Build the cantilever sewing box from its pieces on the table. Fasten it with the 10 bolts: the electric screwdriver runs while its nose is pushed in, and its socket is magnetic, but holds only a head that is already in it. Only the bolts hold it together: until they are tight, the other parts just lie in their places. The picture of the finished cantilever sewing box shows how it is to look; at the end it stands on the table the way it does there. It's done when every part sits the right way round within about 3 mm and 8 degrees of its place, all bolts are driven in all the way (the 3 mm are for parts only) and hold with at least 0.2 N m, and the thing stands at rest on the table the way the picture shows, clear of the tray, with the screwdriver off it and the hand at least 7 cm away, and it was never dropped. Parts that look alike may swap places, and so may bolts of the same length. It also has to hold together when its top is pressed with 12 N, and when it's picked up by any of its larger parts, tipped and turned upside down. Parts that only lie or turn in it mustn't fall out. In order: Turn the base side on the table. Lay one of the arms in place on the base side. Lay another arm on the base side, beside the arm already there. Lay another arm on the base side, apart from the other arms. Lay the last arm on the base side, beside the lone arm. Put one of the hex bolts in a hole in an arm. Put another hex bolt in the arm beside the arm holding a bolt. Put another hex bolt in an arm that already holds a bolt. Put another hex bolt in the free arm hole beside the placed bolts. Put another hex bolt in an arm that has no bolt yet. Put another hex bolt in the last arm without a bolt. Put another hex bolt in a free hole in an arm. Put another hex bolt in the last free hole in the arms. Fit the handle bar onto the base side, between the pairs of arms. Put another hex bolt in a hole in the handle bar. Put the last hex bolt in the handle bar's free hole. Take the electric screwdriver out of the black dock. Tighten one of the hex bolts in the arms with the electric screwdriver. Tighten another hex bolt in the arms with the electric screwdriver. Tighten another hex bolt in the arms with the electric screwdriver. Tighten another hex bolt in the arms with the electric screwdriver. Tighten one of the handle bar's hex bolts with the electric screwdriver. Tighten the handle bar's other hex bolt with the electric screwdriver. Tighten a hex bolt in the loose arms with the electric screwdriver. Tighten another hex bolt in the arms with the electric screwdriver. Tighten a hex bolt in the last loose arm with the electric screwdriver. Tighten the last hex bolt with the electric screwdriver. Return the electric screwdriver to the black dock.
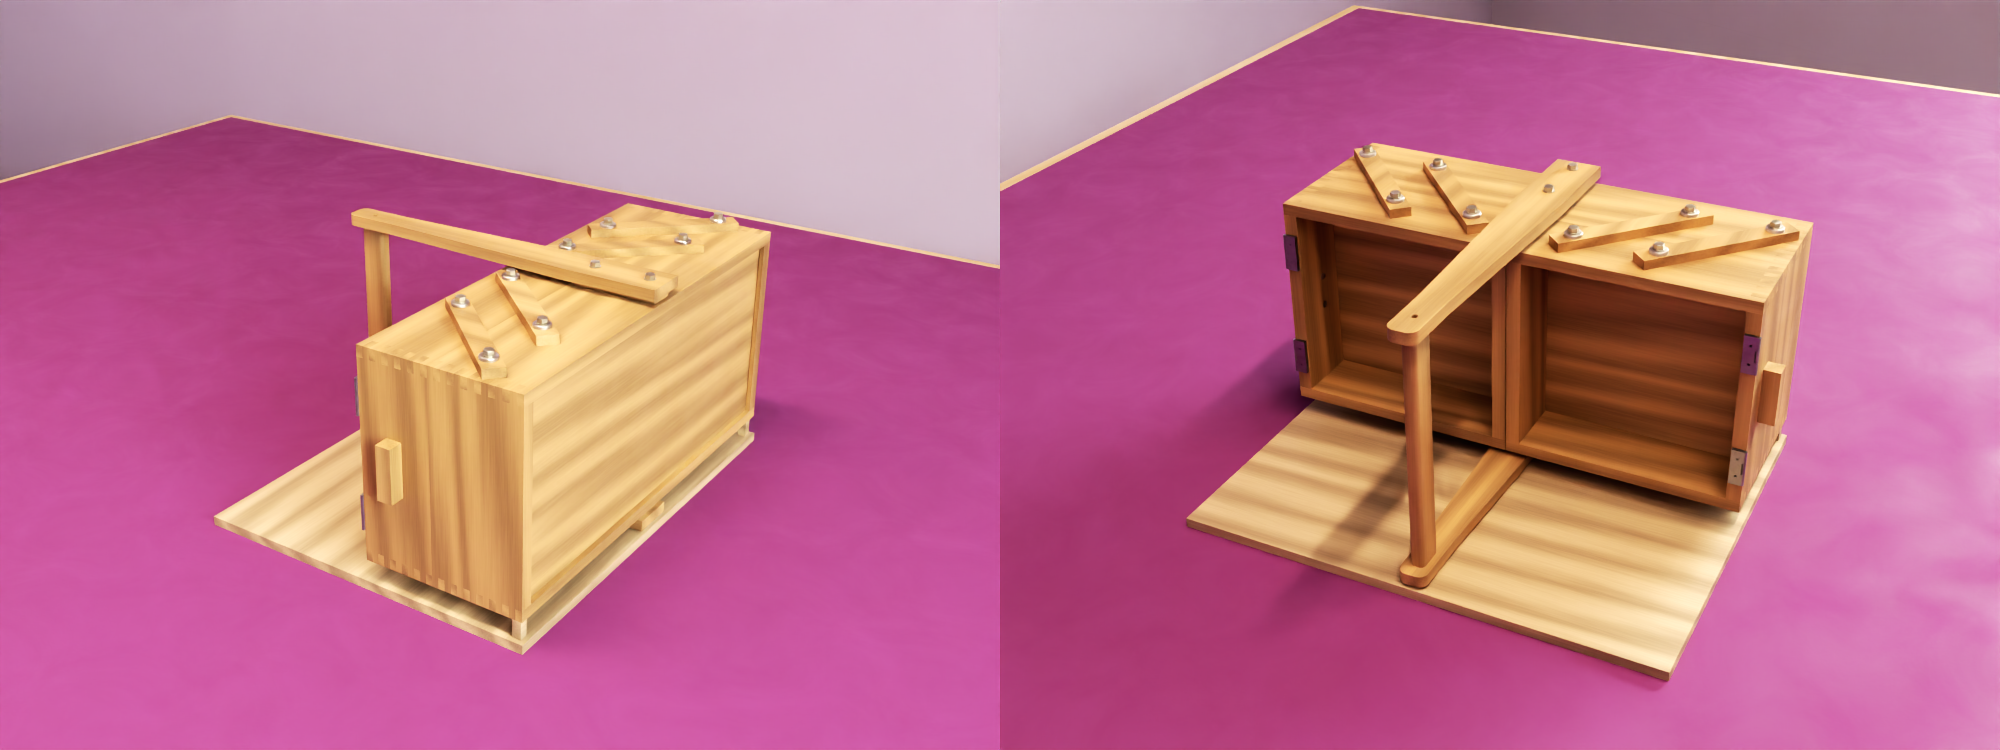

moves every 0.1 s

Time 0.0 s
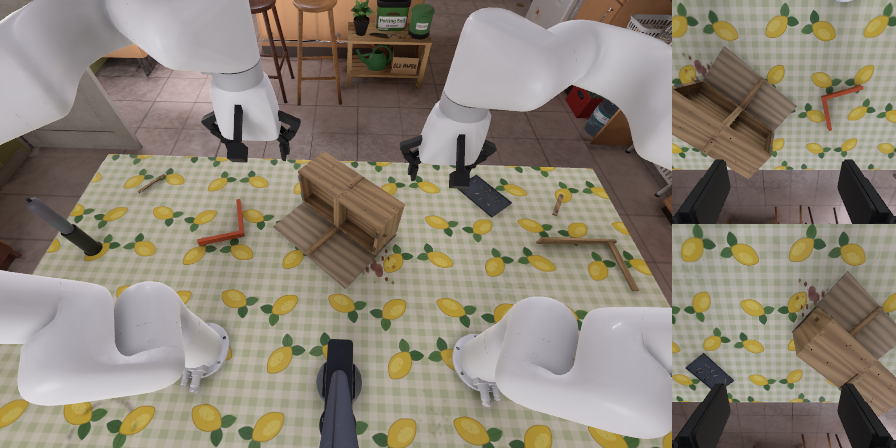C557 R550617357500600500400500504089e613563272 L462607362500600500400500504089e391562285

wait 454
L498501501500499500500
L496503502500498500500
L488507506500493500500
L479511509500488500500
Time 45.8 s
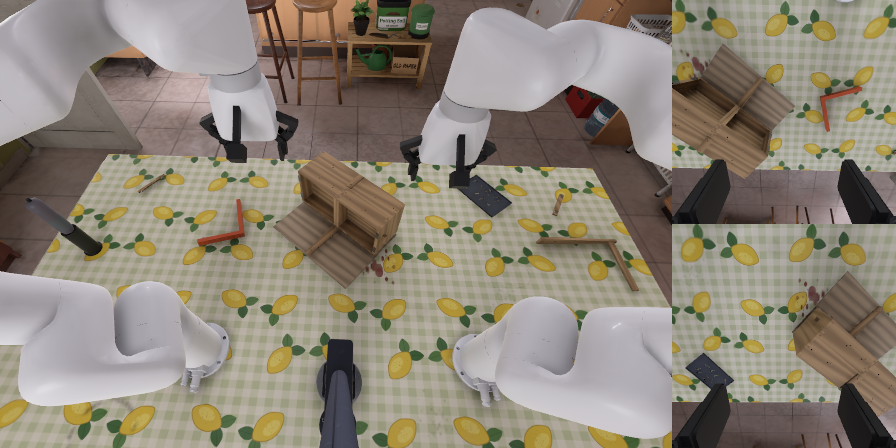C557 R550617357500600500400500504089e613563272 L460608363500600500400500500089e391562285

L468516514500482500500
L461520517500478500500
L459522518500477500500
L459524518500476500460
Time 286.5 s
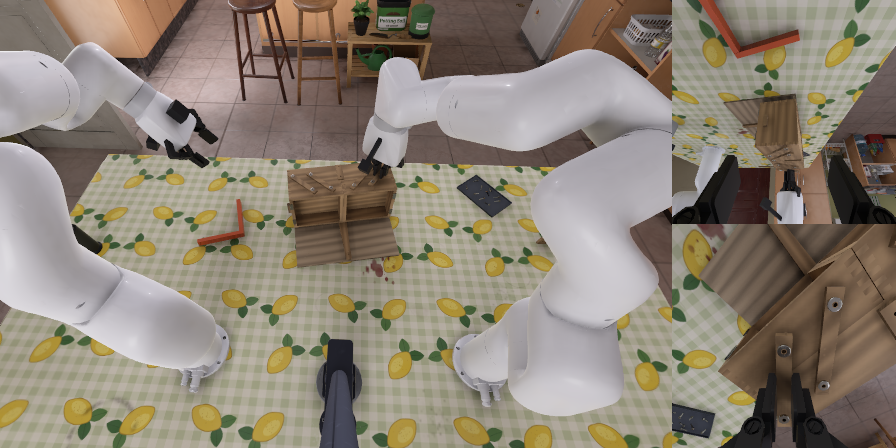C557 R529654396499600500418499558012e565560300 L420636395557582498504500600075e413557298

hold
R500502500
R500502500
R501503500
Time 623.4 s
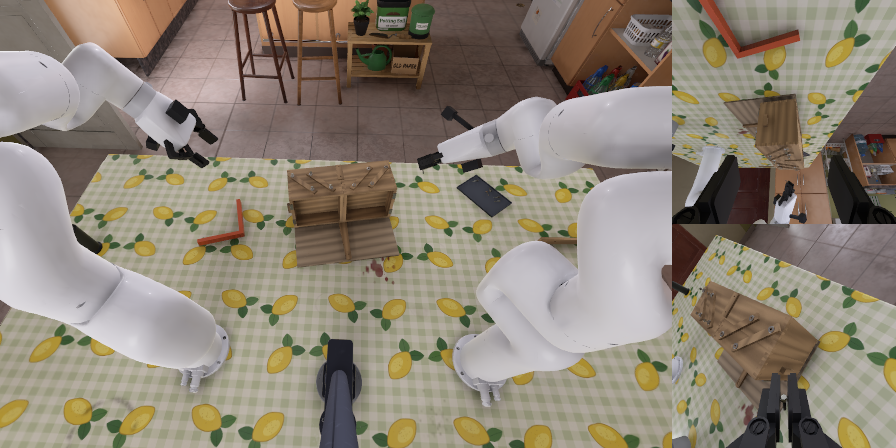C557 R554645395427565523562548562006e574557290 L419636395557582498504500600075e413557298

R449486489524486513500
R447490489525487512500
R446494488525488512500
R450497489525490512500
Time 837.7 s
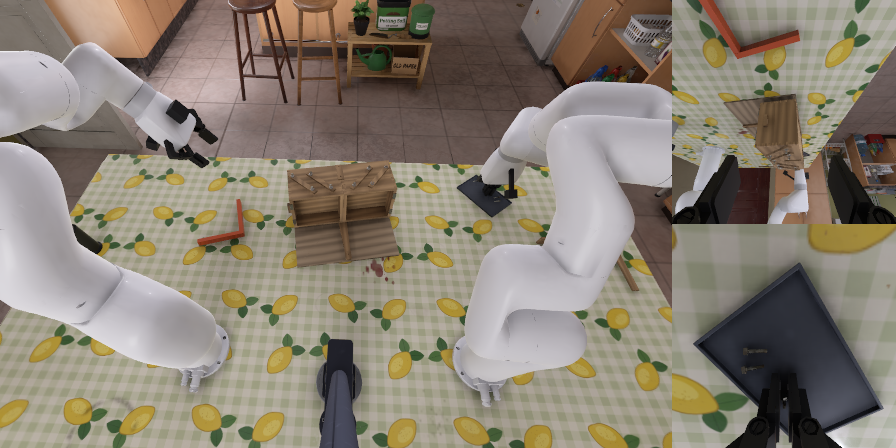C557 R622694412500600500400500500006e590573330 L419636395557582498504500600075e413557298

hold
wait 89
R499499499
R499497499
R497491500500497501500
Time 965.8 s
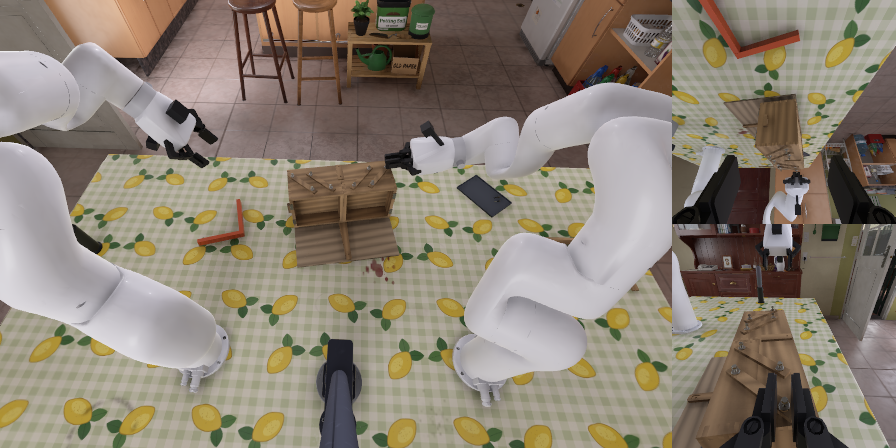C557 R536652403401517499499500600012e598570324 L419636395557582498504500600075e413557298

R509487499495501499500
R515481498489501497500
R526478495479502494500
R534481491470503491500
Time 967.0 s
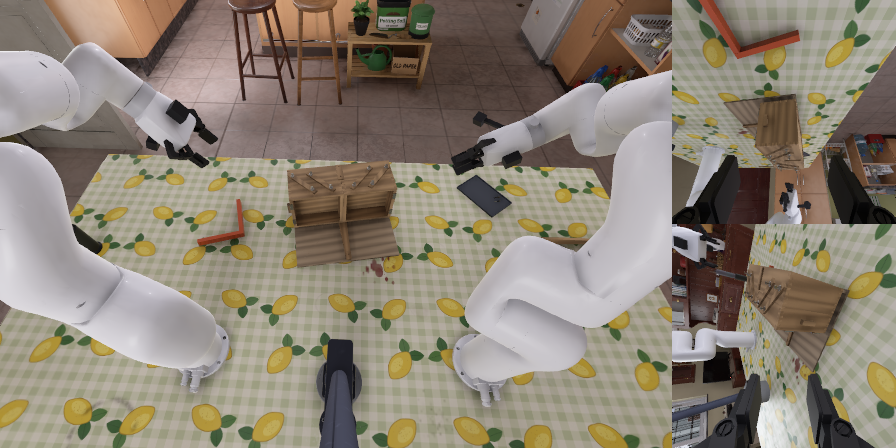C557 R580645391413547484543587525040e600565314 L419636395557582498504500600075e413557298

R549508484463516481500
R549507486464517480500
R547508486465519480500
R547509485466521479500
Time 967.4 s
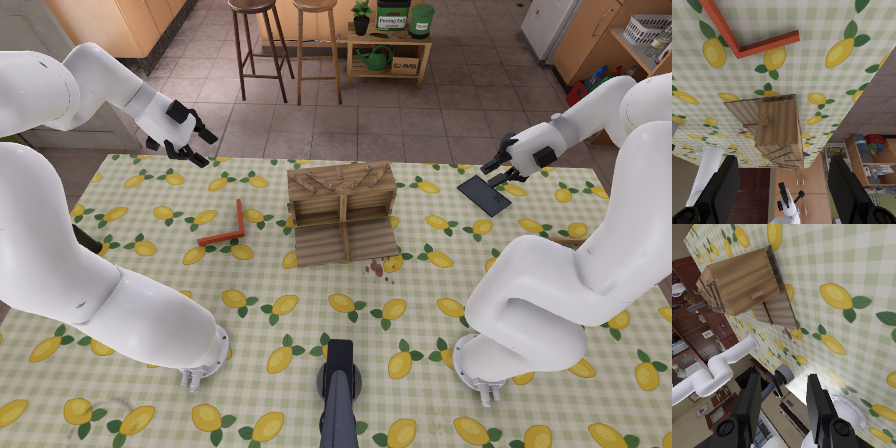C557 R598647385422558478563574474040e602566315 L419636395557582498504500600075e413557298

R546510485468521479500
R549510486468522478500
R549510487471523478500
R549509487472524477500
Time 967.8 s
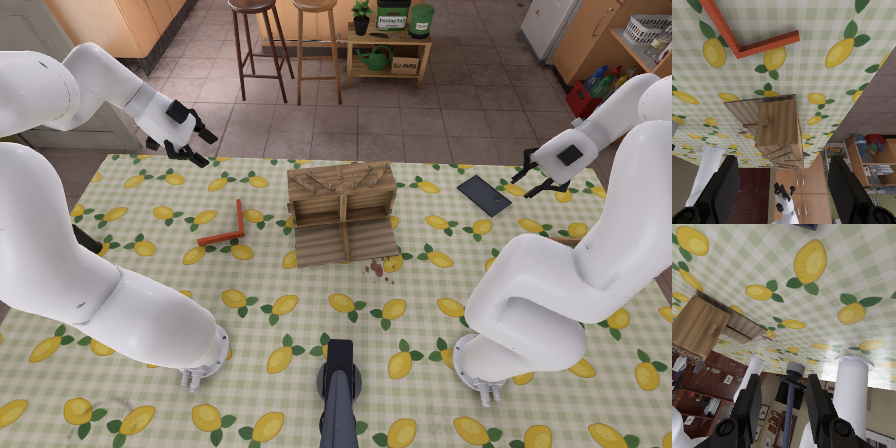C557 R620651378435570471560524424040e605568317 L419636395557582498504500600075e413557298

R547509488473525477500
R547511488474526476500
R547509488476527475500
R547508488478527475500
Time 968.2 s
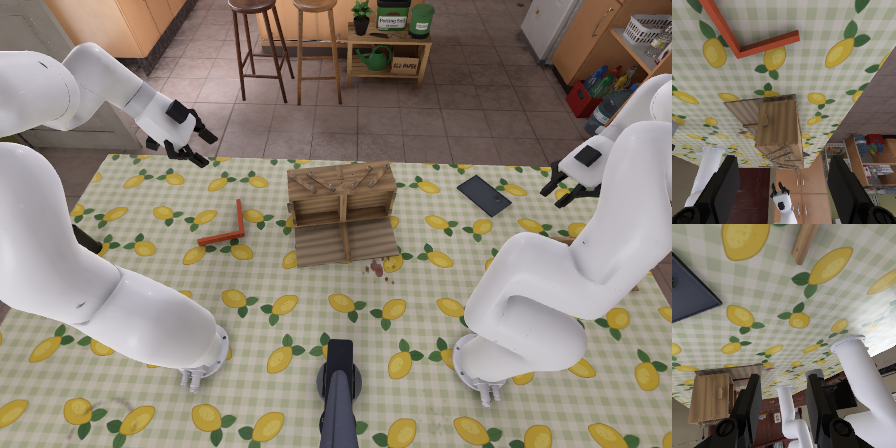C557 R640655373448578466526477406040e607571321 L419636395557582498504500600075e413557298

R548508487479528474500
R549508487481529474500
R549507488483530473500
R548509488484531473500
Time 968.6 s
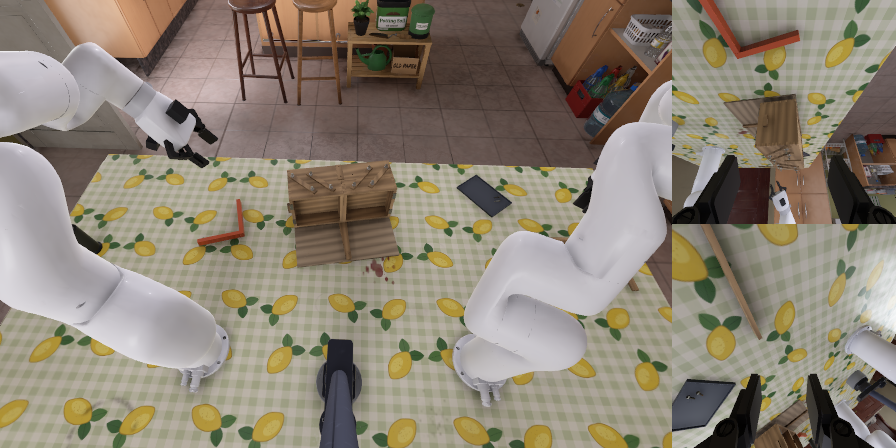C557 R661658367463585462472451418040e609574324 L419636395557582498504500600075e413557298

R546509488486530473500
R549509487487531472500
R549508488489532471500
R547510487490532472500
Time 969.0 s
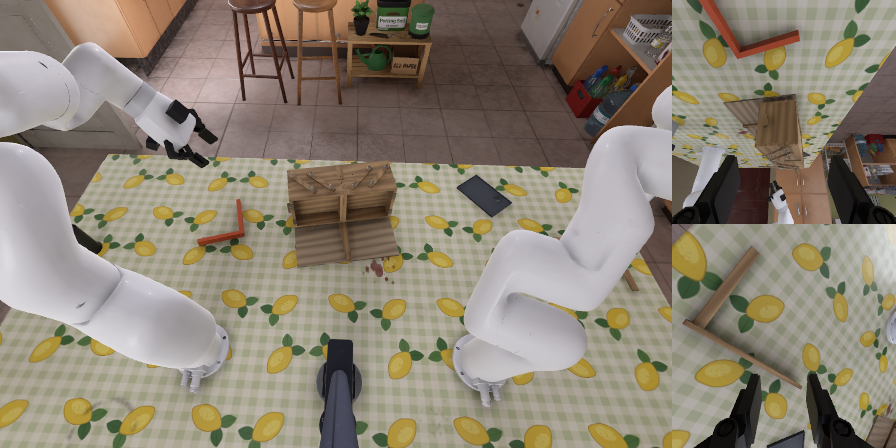C557 R678661363477588458428456446040e611578329 L419636395557582498504500600075e413557298

R544516488492532472500
R539522490495530474500
R529526493497523478500
R520526493498517484500
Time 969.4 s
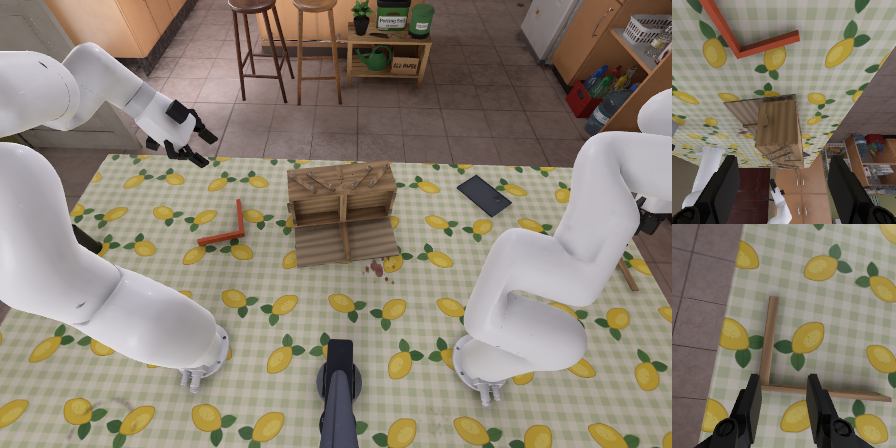C557 R697669357493589456401489492040e612584334 L419636395557582498504500600075e413557298

R509520497499509491500
R504511498
R501503501
hold
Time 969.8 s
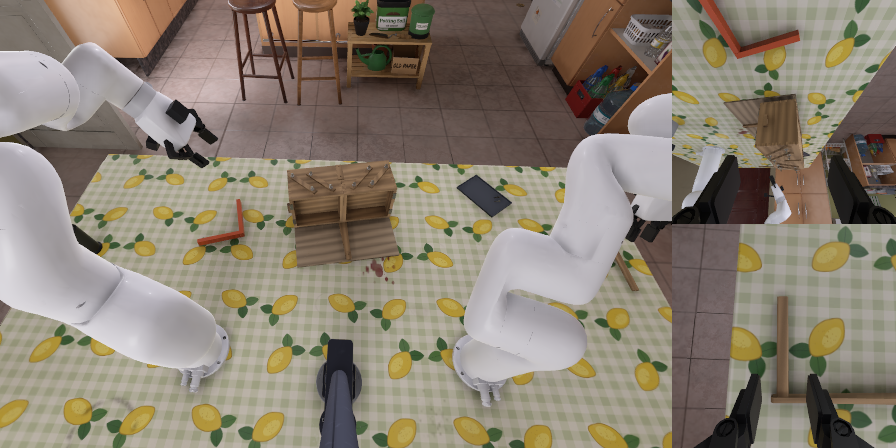C557 R699675356497589455400497500040e612586335 L419636395557582498504500600075e413557298

hold
hold
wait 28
R500500500500500500492
R500502500
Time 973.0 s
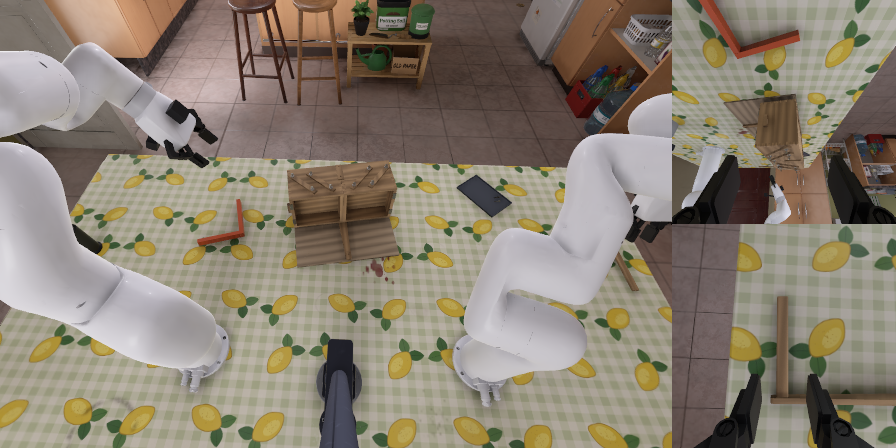C557 R699675356497589455400496500040e612586335 L419636395557582498504500600075e413557298

R500505500
R500512500
R500518501
R500524501
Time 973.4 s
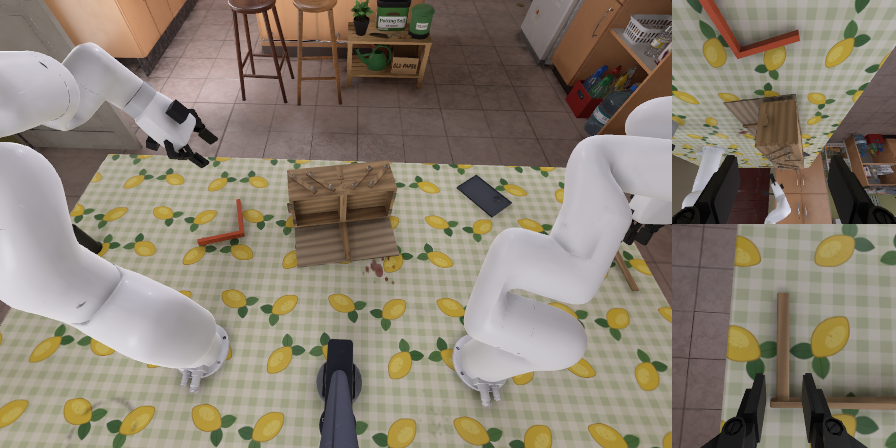C557 R700679357497589455400496500032e613587336 L419636395557582498504500600075e413557298

R500527501
R500526500
R500523501
R501515501
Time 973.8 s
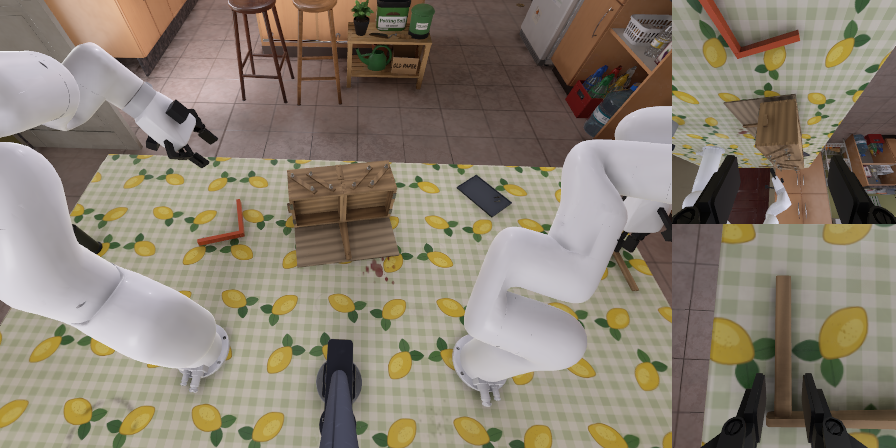C557 R699690357497589455400496500032e615592339 L419636395557582498504500600075e413557298

R500511500
R500505500
R499503500
R500501500
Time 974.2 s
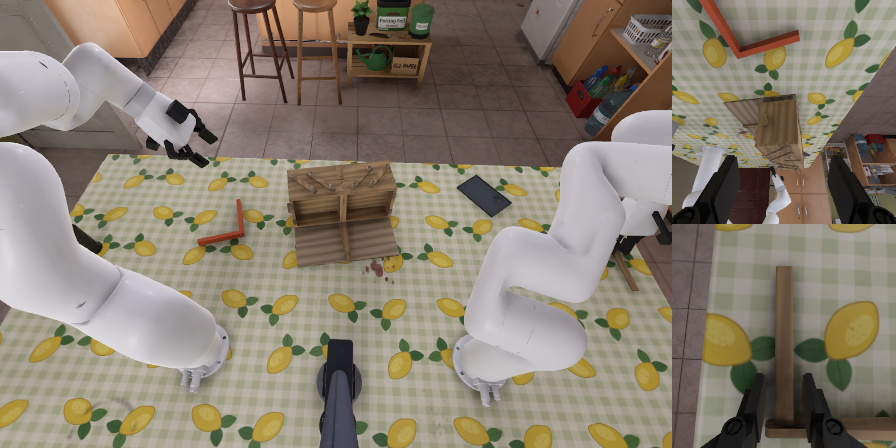C557 R699693357497589455400496500032e615593339 L419636395557582498504500600075e413557298

hold
R500500500500500500468
hold
hold
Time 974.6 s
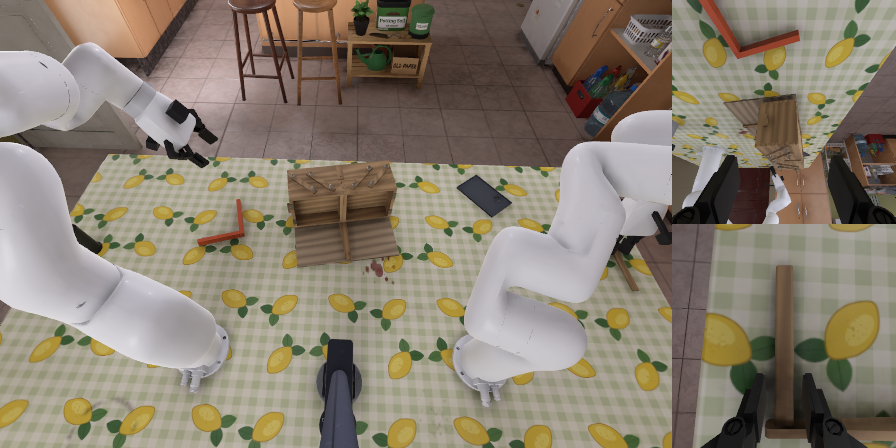C557 R699693357497589455400496500031e615593339 L419636395557582498504500600075e413557298

hold
hold
hold
hold
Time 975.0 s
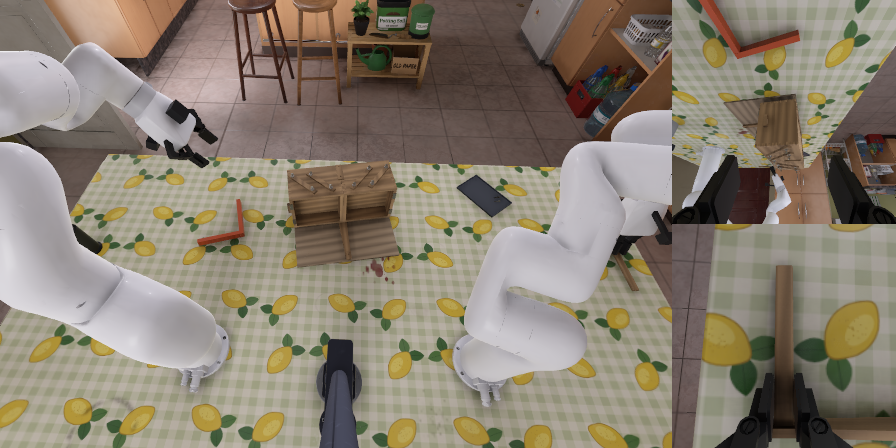C557 R699693357497589455400496500017e615593339 L419636395557582498504500600075e413557298

hold
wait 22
R500499500
R500496499
R498489500
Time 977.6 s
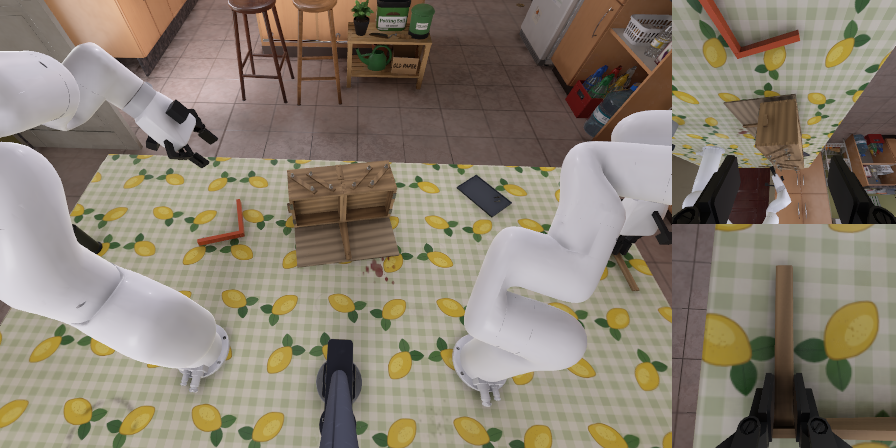C557 R699693357497589455400496500016e615593339 L419636395557582498504500600075e413557298

R494478501501498501500
R487470502502492502500
R480467501502484503500
R470470501502475505500
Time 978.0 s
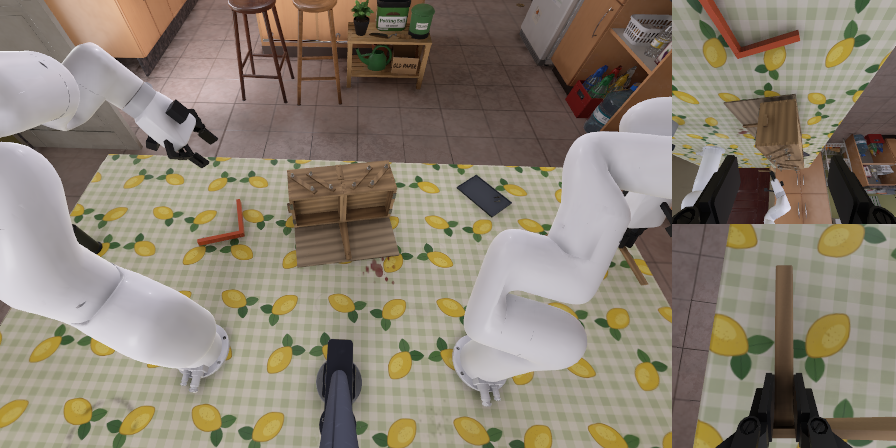C557 R696683357499590457400495492016e609584335 L419636395557582498504500600075e413557298

R461474502502468507500
R457481502501466507500
R451488502500464507500
R451491502499464506500
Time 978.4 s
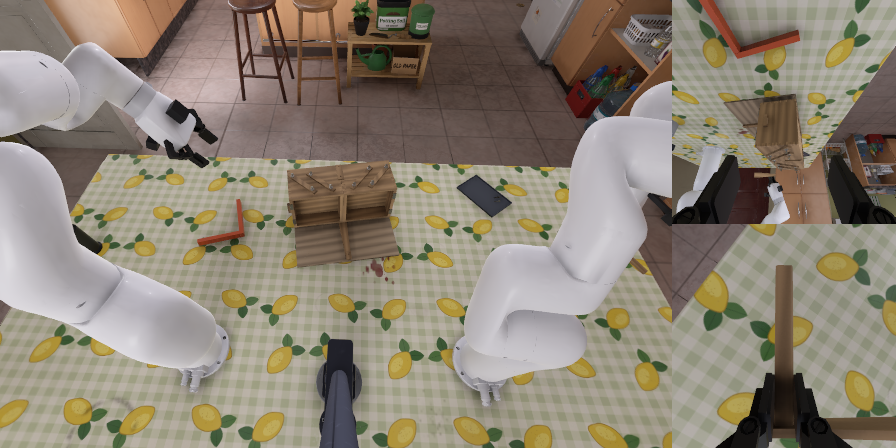C557 R677673358511592462419486443016e596568321 L419636395557582498504500600075e413557298

R453492500499464505500
R454493499498464505500
R452494498497463505500
R452495498495464504500
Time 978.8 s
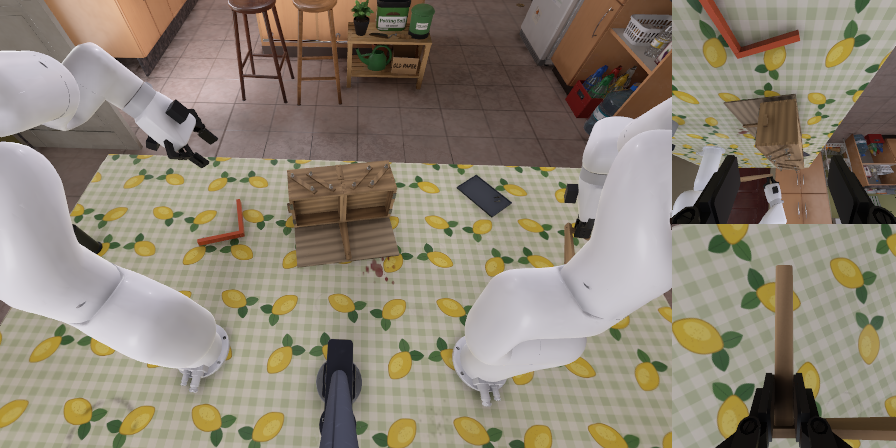C557 R659670358522592468455481413016e591559301 L419636395557582498504500600075e413557298

R453494500494465503500
R452493502493464503500
R451493502492463502500
R454493501491465501500
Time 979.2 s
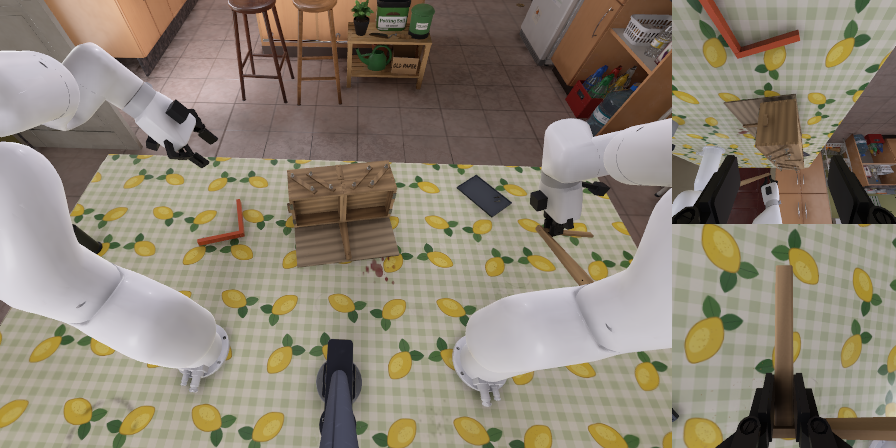C557 R637667358535591476512470405016e590556285 L419636395557582498504500600075e413557298

R451493502490465501500
R451493502489466500500
R451493502488465499500
R453494501487466499500
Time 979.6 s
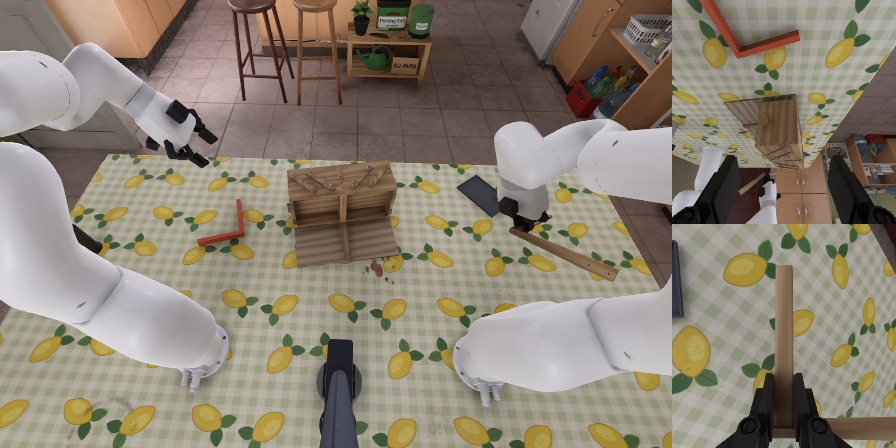C557 R617664359546587483556457429016e590557277 L419636395557582498504500600075e413557298

R452493501486466499500
R453493500485467497500
R454493500485467496500
R453492500484467496500
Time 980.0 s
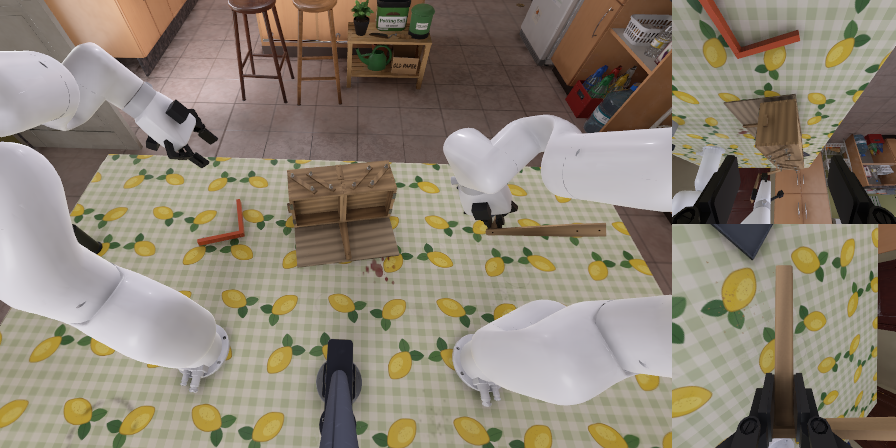C557 R597661359556582491579444475016e590557277 L419636395557582498504500600075e413557298

R454492501483469496500
R452492501482469495500
R452493500480469494500
R452493500480469493500
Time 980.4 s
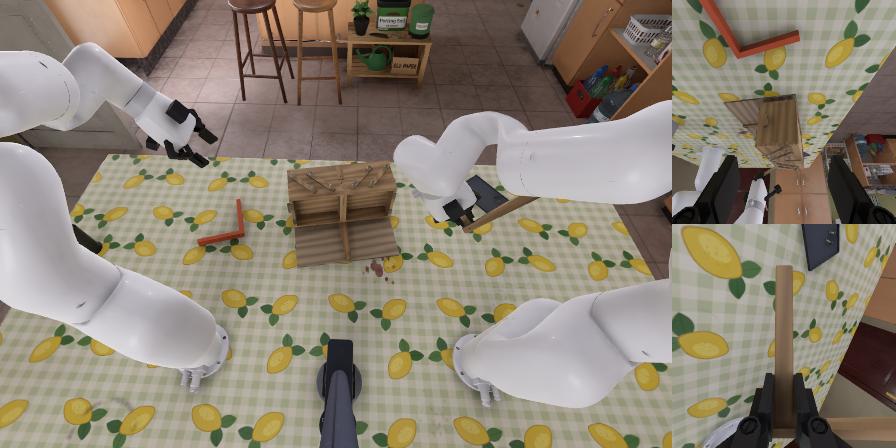C557 R579658359563578497576438520016e585556282 L419636395557582498504500600075e413557298

R451494502480470492500
R451495503480471491500
R451494504479472491500
R451494502478472490500
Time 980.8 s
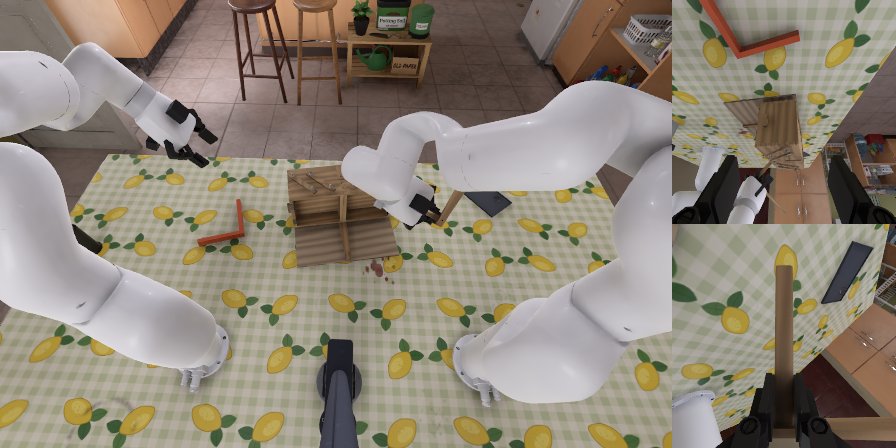C557 R559656360571570505550444566016e575557292 L419636395557582498504500600075e413557298

R451493502477473489500
R452495499477474488500
R454496497478476489500
R452499493480479490500e466515514
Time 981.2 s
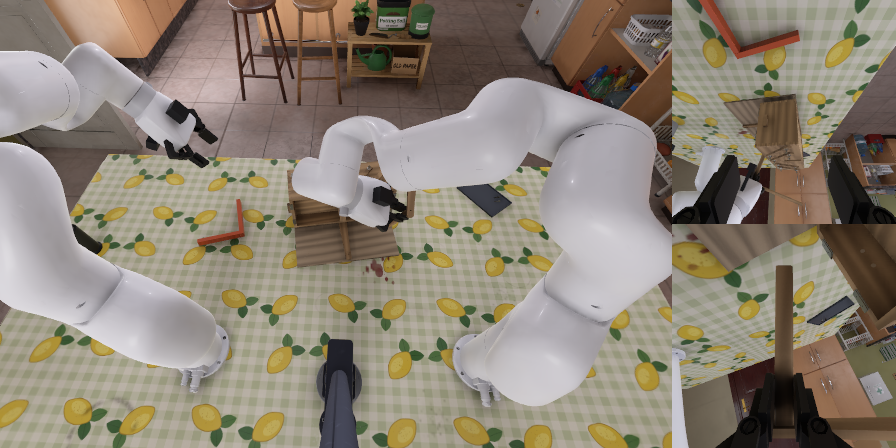C557 R539653360578561512512467594016e562561301 L419636395557582498504500600075e413557298

R453501490485484492500
R454504488490490494500
R457507486
R464511487499499499500
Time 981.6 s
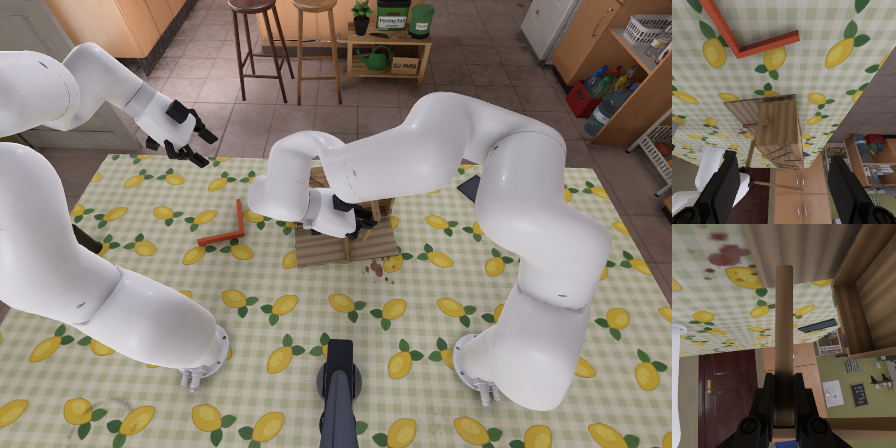C557 R517655355581556516489486599016e549569305 L419636395557582498504500600075e413557298

R474515489
R484516493
R490514496
R494509498
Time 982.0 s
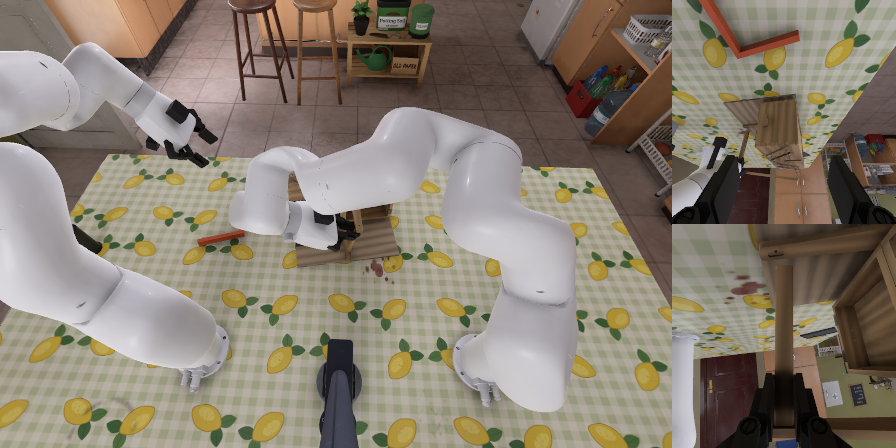C557 R508661351581556517489486598016e542574307 L419636395557582498504500600075e413557298

R498505499
R499502499
hold
hold
hold
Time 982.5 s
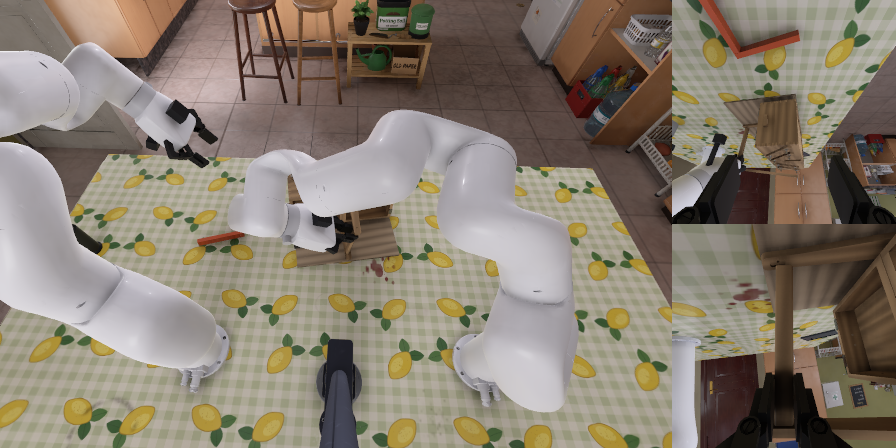C557 R508662351581556517489486598016e541574307 L419636395557582498504500600075e413557298

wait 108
R500501499
R500502499
R500503499500499499500
R500504499
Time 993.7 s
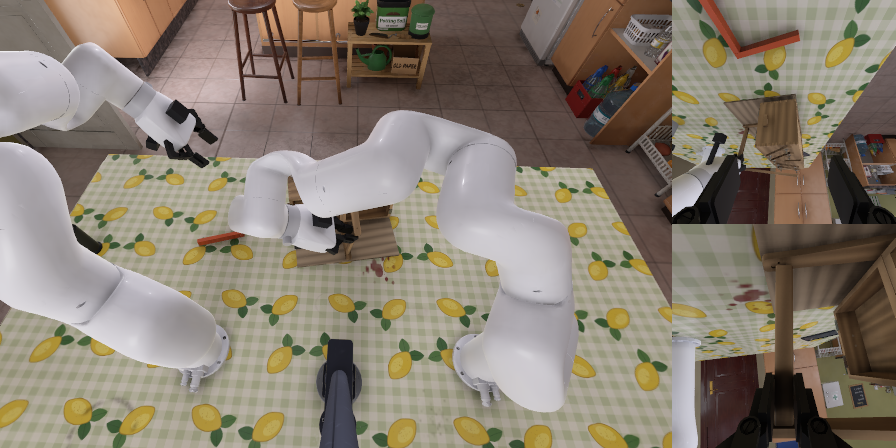C557 R508663351581556517489486598016e541575308 L419636395557582498504500600075e413557298

R500504499
R500503499
R500502499
hold
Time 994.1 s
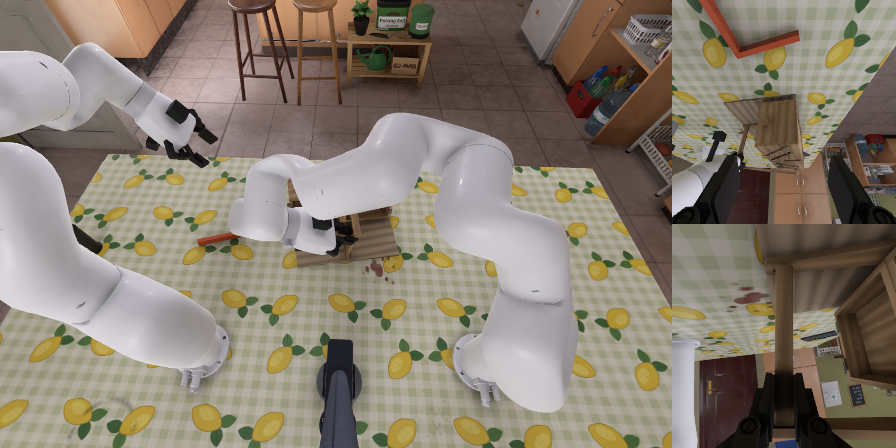C557 R508664351581555517488486598016e540575308 L419636395557582498504500600075e413557298

R501501499
hold
R502501498
R502501498
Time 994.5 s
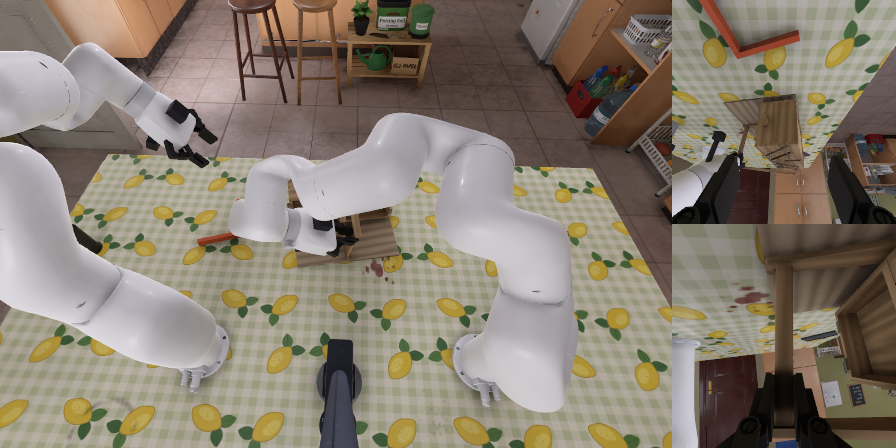C557 R508664350581555517488486598016e541575307 L419636395557582498504500600075e413557298

R502501499
R502500499
R502500499500500499500
R500500499499500497500
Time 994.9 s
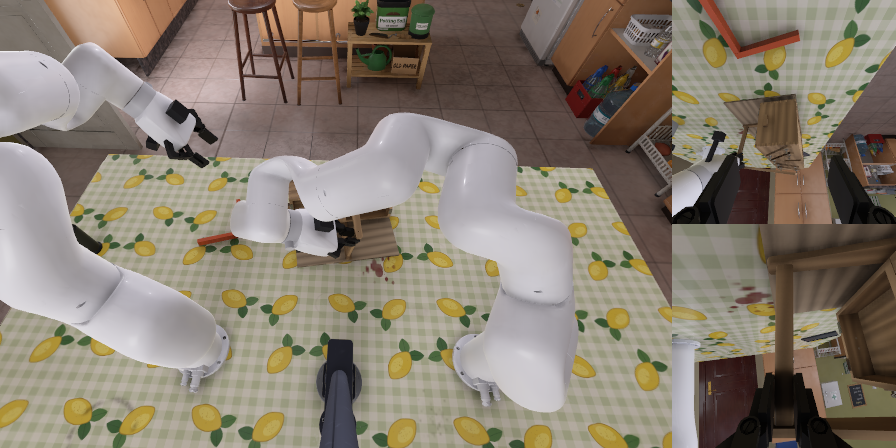C557 R509664350581556518488486598016e541574307 L419636395557582498504500600075e413557298

R497500500499500495500
R496500500498500495500
R495500500499500495500
R495500500499500495500
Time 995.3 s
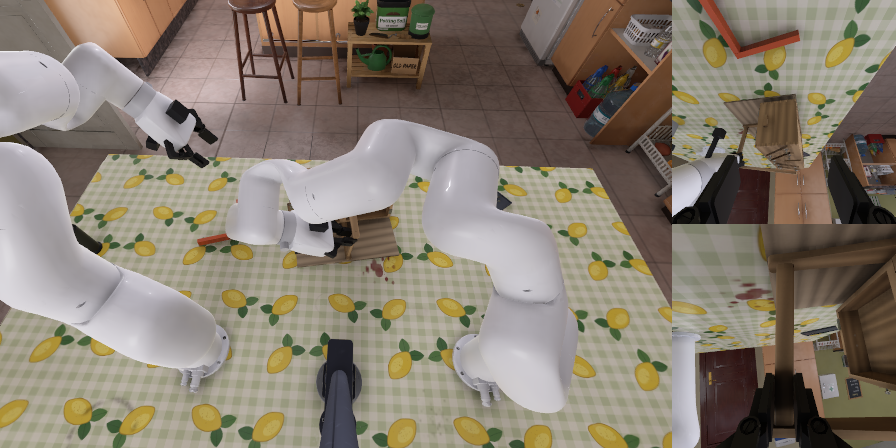C557 R507664350585550517487488598016e537578308 L419636395557582498504500600075e413557298

R495501500498500496500
R496500503496500497500
R497500504496500498500
R497500505496500499500
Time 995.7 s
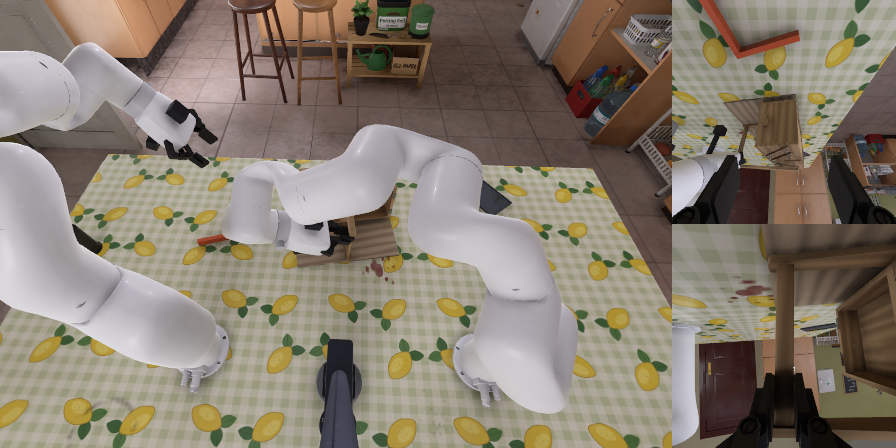C557 R506664351587547515487492599016e534582310 L419636395557582498504500600075e413557298

R497500505496500500500
R497500505496500500500
R498500504498500500500
R499501503498500500500
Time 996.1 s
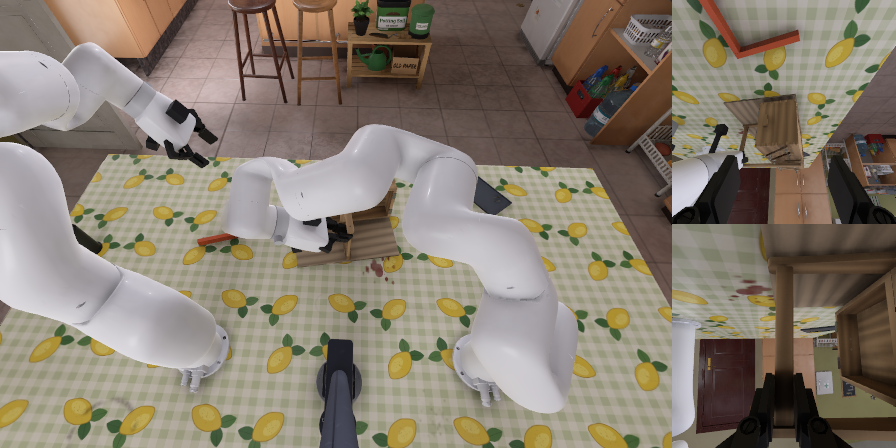C557 R505664353588546513487497599016e533584311 L419636395557582498504500600075e413557298

R500501503
R500500502
hold
hold
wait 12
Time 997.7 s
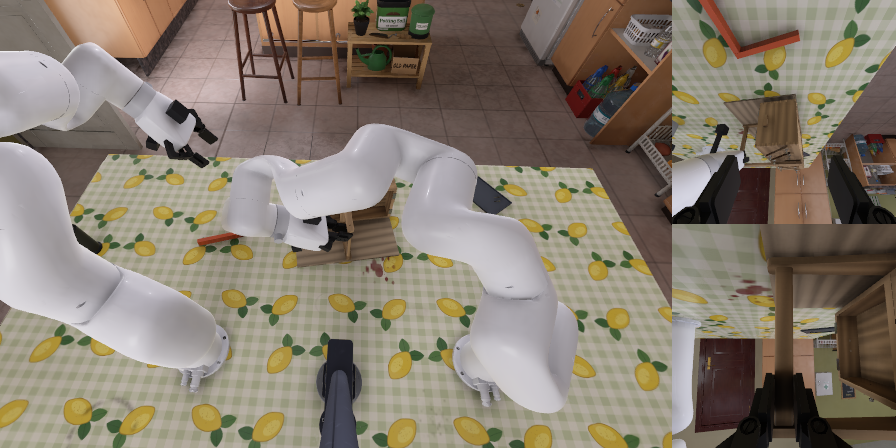C557 R505664353588547512487499599016e533584312 L419636395557582498504500600075e413557298

hold
hold
hold
hold
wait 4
